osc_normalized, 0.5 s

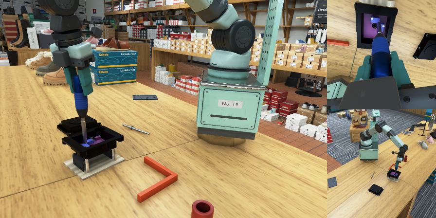R 411 317 233, -6 -21 -98, 97 -23 -1, 34. Camera 81 870 389, 17 -93 -32, -98 -19 4

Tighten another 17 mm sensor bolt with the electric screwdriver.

[0.056, -0.024, 0.048, -0.009, -0.010, -0.015, 0.49]
